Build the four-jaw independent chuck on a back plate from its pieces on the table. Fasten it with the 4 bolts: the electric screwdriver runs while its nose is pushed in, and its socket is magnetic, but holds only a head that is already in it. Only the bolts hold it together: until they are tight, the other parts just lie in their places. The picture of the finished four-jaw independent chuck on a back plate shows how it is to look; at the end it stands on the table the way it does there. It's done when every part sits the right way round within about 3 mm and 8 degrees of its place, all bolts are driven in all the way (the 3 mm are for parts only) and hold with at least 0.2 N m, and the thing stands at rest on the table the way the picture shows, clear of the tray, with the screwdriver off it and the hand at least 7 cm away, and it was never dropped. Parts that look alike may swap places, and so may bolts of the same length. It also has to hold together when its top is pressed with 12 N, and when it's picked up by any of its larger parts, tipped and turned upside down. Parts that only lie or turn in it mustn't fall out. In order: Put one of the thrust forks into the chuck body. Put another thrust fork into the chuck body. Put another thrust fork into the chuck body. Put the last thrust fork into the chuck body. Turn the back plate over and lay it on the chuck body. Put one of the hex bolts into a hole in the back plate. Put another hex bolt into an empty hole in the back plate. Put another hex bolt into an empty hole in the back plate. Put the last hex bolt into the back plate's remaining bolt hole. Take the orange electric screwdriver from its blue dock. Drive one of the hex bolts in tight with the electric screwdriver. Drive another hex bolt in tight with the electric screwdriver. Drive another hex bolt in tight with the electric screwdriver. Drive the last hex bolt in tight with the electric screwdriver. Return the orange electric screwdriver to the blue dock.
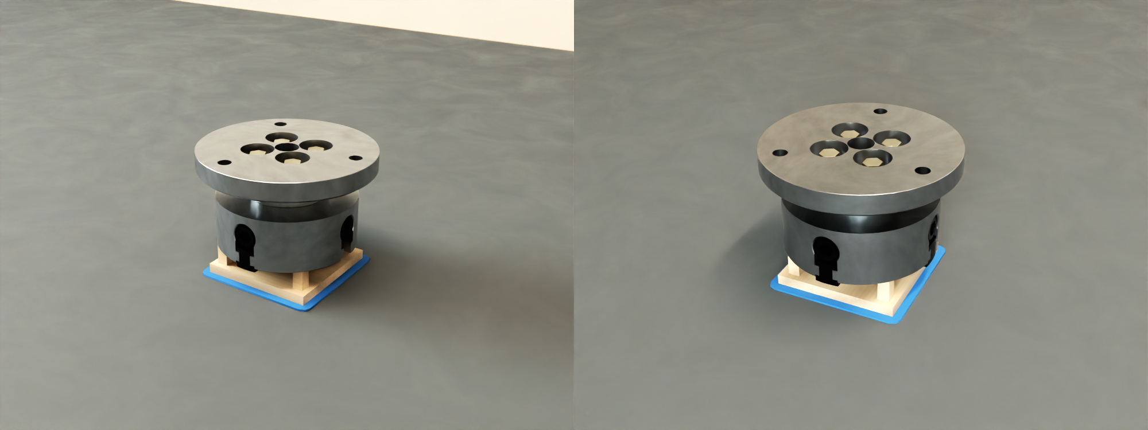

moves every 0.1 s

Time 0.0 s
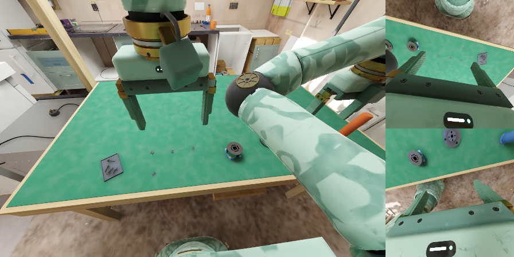C548 R598564318498600497600502507110e529537305 L488544292500600502401500487110e421485275

hold
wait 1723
B500499500
B498494500
B496487500
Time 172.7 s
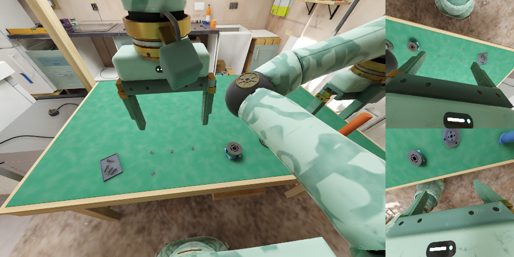C548 R598564318498600497600502507110e529537305 L489544292500600502401500487110e421485275

R502500499 L502499499 B493479500
B491472499
B488465499
B487459499
